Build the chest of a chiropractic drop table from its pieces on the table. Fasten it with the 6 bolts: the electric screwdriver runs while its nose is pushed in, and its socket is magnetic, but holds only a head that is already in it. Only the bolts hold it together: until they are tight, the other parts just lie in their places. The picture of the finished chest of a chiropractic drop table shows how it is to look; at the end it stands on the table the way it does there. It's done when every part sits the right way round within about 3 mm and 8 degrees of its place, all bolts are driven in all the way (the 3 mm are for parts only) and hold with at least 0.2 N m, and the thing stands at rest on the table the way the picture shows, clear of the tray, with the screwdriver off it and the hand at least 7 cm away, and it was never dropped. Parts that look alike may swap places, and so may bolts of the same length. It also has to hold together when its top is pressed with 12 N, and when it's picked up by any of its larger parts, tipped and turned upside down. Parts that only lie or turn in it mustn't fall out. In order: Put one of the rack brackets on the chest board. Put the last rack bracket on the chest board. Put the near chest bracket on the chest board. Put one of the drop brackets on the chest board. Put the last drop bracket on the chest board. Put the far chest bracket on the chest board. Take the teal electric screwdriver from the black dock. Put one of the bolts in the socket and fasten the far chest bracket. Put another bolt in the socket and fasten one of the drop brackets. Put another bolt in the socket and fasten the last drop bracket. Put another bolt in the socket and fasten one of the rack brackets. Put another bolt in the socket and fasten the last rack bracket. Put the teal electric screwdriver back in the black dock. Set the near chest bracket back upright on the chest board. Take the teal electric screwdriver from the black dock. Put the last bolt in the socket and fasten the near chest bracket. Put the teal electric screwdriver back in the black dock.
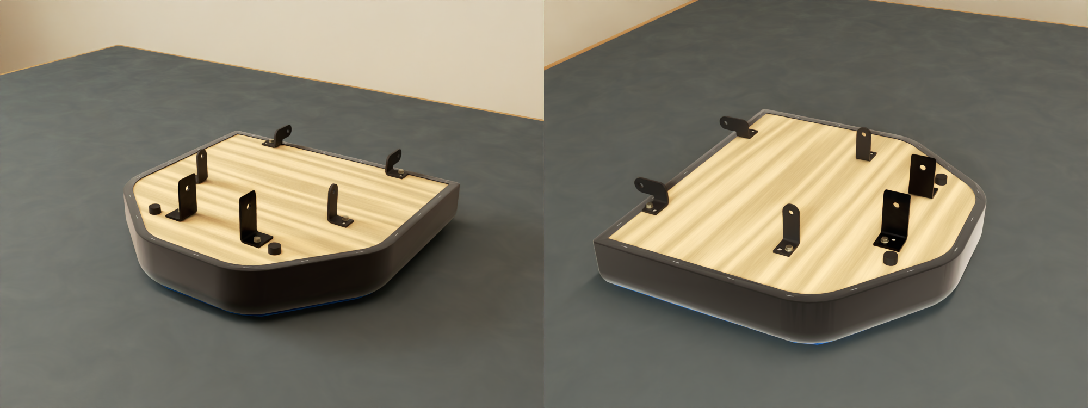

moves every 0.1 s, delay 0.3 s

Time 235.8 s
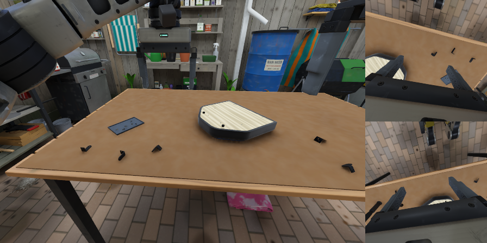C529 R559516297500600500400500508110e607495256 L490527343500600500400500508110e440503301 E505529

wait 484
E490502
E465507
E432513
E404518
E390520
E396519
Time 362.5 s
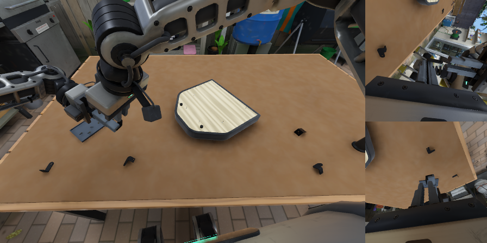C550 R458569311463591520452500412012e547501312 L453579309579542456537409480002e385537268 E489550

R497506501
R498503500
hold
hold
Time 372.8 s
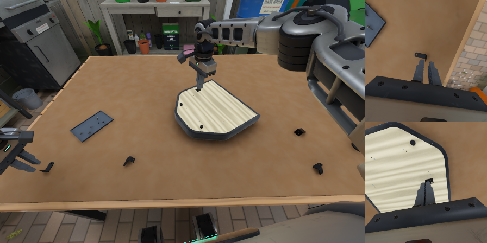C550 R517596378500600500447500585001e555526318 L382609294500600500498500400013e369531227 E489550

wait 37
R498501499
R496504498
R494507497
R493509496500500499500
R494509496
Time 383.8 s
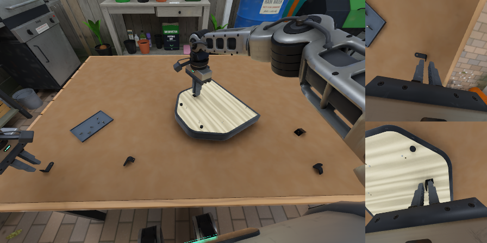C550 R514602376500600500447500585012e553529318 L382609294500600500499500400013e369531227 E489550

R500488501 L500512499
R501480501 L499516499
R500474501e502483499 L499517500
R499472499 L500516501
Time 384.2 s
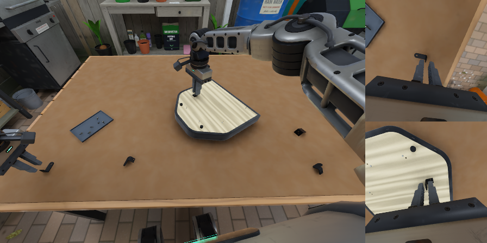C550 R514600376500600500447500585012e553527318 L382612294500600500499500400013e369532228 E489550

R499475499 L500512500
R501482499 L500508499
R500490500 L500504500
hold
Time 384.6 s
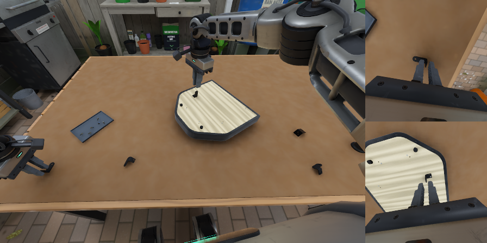C550 R514589376500600500447500585012e554521318 L382619294500600500499500400013e370534230 E489550

R500500500
L500500500500500500487
hold
hold
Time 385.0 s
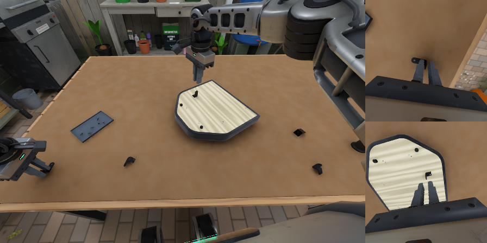C550 R514587376500600500447500585012e554520318 L382620294500600500499500400013e370534230 E489550

hold
hold
L500500500
hold
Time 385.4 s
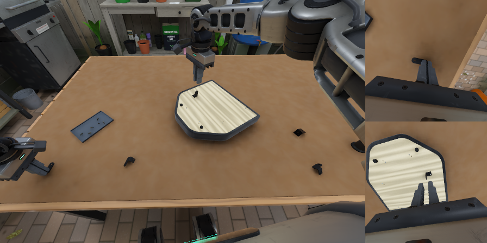C550 R514587376500600500447500585012e554520318 L382620294500600500499500400002e370534230 E489550

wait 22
R498498499499499501500 L500497500
R496493496499497502500 L500492500
R492486491498493505500 L503485502500501499500
R488478485496487508500 L509477504501503498500
R483472480495482512500 L517472506502507498500
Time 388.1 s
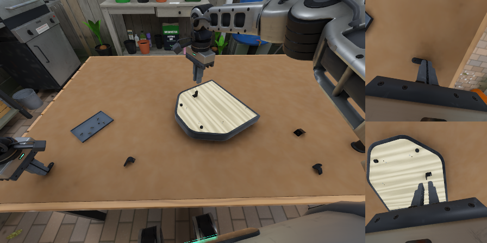C550 R513585376499600499445500583012e555519317 L382619294500600500499500400003e370534230 E489550

R479467474495478516500 L525469507503511497500
R476467470495475519500 L533470509503514495500
R474471467496473522500 L538472511504515495500
R473477465497472524500 L541475513505517494500e501493512
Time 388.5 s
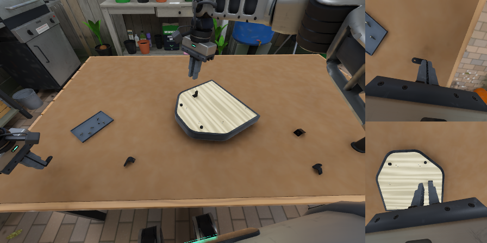C550 R506574367483598491426493567012e561515316 L389607297503600503488503401003e369532228 E489550

R472482465499473526500 L543477514506518494500
R470487465501474528500 L545479513506518494500
R470494464503475529500 L546479513507518495500
R471499464505477529500 L547479514508518495500e504493521
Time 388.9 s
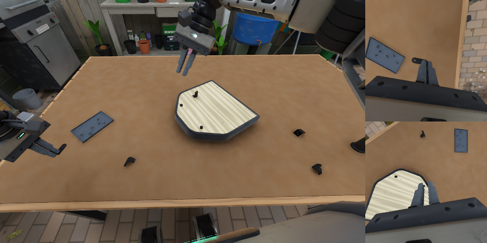C550 R494564352457587475412465533012e570518315 L406597302513599508465512407003e370530233 E489550

R472504464507479530500 L549479513508519495500
R473509465508482529500 L549480513509519495500
R473516466508485527500 L549482513510519495500e509495525
R474519469507488523500e499535497 L547484511510517496500
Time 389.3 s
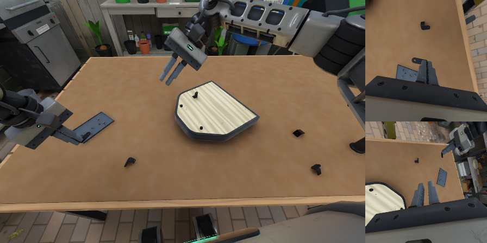C550 R482564336434565462430429499012e576531315 L427589308523596514442525423003e372529242 E489550

R476520474505492517500 L541486509509515497500
R479516481503495510500 L533489506507512497500
R484513487501498505500 L522495504504508498500
R490508494 L512498503503505499500
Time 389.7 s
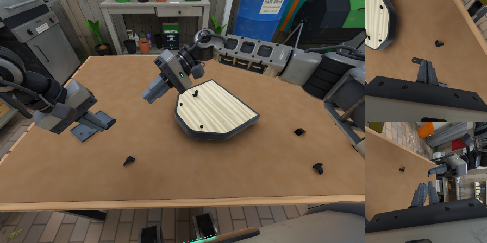C550 R470569323423545454460411480012e575544313 L447579312533592520426538445003e376524253 E489550

R496503498500500500500 L505499501
hold
R500500500
hold
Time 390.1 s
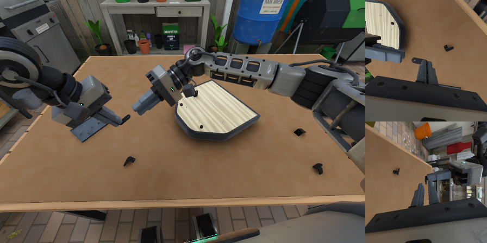C550 R465572320422541453464409479012e573548313 L454578313536591521422542453003e378524257 E489550

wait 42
R498501500
R496503499
R492505497
R490506495
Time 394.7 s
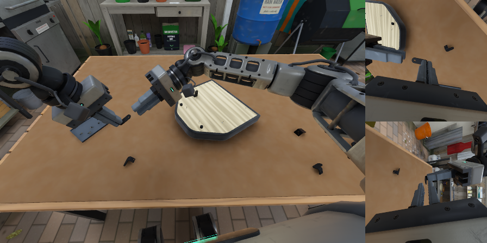C550 R465573320422542453464409479012e572548313 L454577313536591521422542453003e378525257 E489550

R488506494
R488506494
R491504496
R494503497
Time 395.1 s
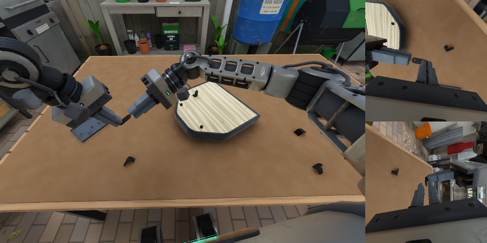C550 R461575318422542453464409479012e569549313 L454577313536591521422542453003e378524257 E489550

R497502499
hold
R500500500
R500500500500500500488
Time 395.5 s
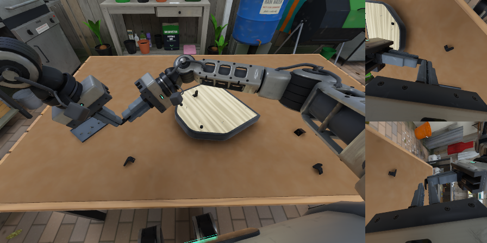C550 R458577316422542453464409479012e567550314 L454577313536591521422542453003e378524257 E489550

hold
hold
hold
hold
hold
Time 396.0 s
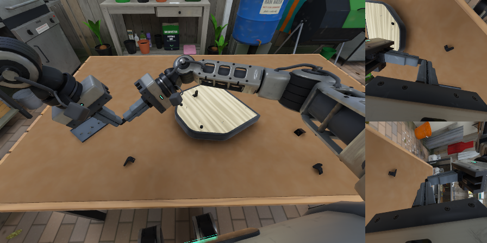C550 R458577316422542453464409479001e567550314 L454577313536591522422542453003e378524257 E489550

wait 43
L500500500500500500514
L500500500500500500508
hold
hold
hold
L500499500
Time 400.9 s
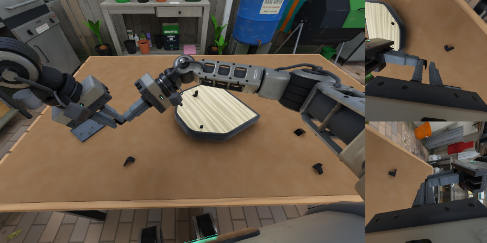C550 R458577316422542453464409479001e567550314 L454577313536591522422542453011e378524256 E489550

L499497499
L497493498
L496490497
R502500500498501498500 L495486496
R505500501495503495500 L493482495
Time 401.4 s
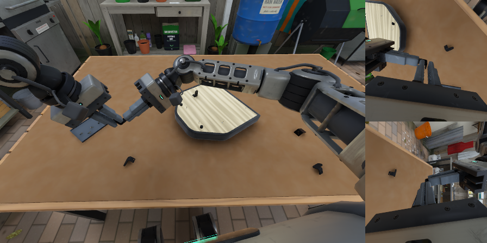C550 R458577316422542453464409479001e567550314 L453576313536591522422542453011e377524256 E489550

R509499502490507490500e507485503 L491480494499499500500
R513499503486511485500 L491481494498498500504e497491491
R516499505482514481500 L493487495497496501500
R518499507479517478500 L496495496495493503506
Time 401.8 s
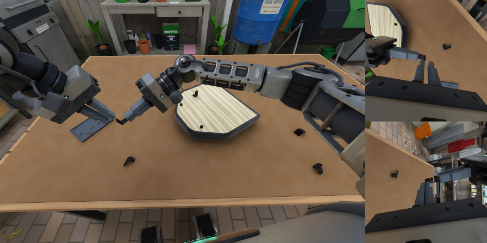C550 R460576317423544454456411488001e569547314 L450568311536591522423542452011e376522252 E489550

R520500507478519477500 L499507497493490504500
R521500507479520477500 L501516498492487504506
R520501506479521477500 L504525497491485505500
R520501506480522477500 L506531497491483506500
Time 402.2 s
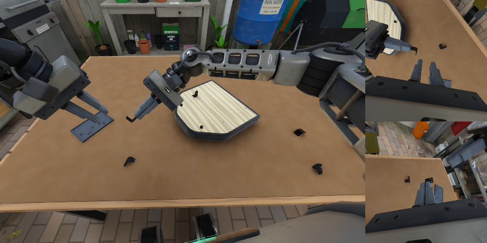C550 R468577319428555458432431527001e573537315 L448567309531593518427535442021e376519252 E489550

R520501506480522478500 L506533498492483506500
R520501506481524479500 L505533498492483506500
R520502506482525479500 L505533497493483506500e514504521
R520502506483525479500e503475496 L505533495493484506504
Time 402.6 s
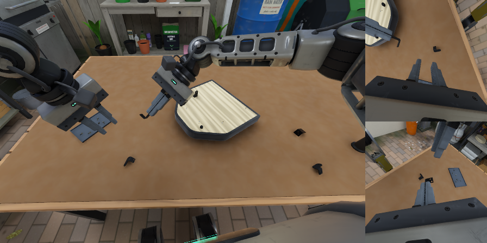C550 R477577322435566461431470565001e577527314 L450579308519597512441521422027e380521261 E489550

R520502507483526480500 L505532495494485506500
R520502507484528480500 L505532496495486506500
R521503506485529481500 L504530497496489505497
R521502506486529481500e499476493 L503527497497492504500
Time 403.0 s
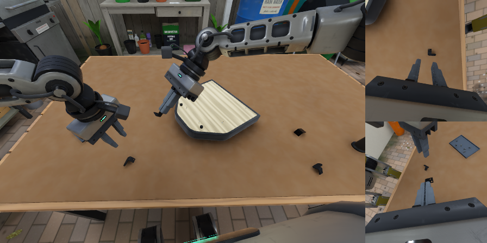C550 R486578325443575466458509590001e579517312 L452594306508600504461507408031e386524270 E489550

R520502506486529482500 L502523497499494503500
R519502506487530482500e500484495 L501519498499496502500
R520503506488531482500e504492496 L501514499
R520504506489532483500e506497496 L501510499
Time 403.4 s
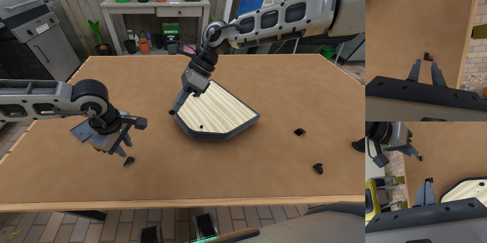C550 R495578327452583472506536593001e579506309 L454605305501600500474500404028e391529275 E489550

R520504506490532484500e507499496
R520503507491533484500e507499497
R520503507492533485500e507500497
R520503507493534486500e508502497
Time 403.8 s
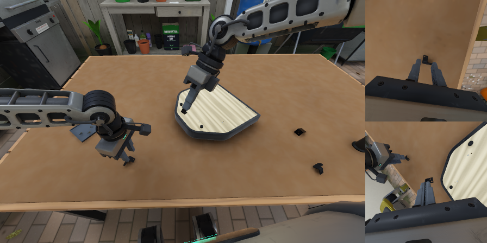C550 R503580330462590478557542571001e582504307 L454610304500600500475500403028e392531276 E489550

R520503507494534486500e509504497
R521504507495534486500e507502497
R521504506495535487500e506502497
R520504506497536488500e507502497 L500500500
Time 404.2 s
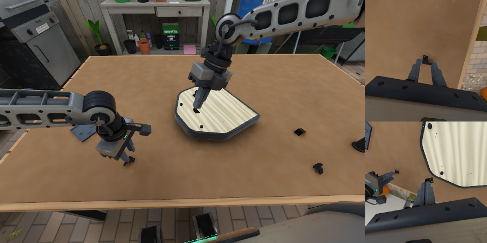C550 R512581333472595484591531528001e585505306 L454610304500600500475500403028e392531276 E489550

R520504507498535489500e506502497
R520505507499535490500e505502498
R520505507500536490500e505503498
R520506507501536490500e505504499
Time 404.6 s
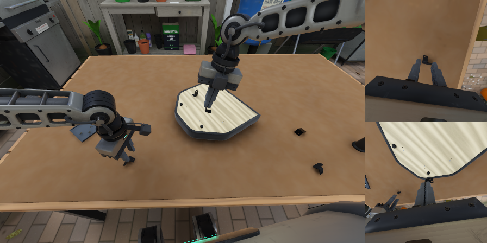C550 R521583336483598491596514476001e588506305 L454609305500600500475500403028e392531276 E489550

R519510506501533491500
R516513506502529493500e502505500
R512516504502522495500
R509518502501514497500e503514503
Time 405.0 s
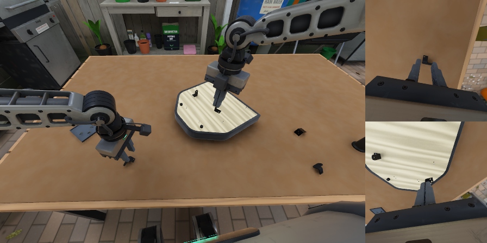C550 R529585339493600497576503435001e590507304 L454610304500600500475500403028e392531276 E489550

R504516501500507499500
R502513500
R500508500
R500505500
